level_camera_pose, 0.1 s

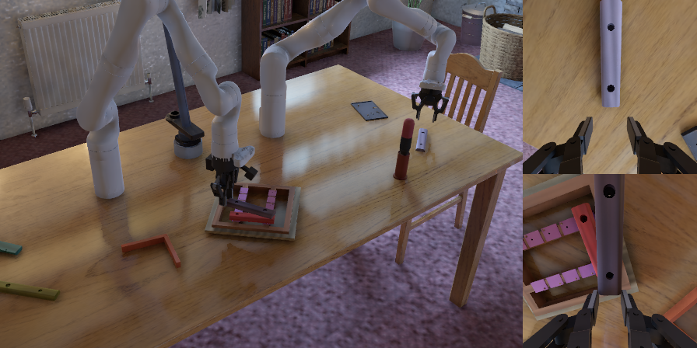R -86 1017 1431, 0 100 0, -43 0 -90, 31. L 636 1062 2027, 0 100 0, -96 0 29, 48. Camera 1126, 1 55 84, 100 -2 0
R478754608500600500457500410031 L659765757500600500404500529048

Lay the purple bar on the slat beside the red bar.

R479758616500600500479500402021
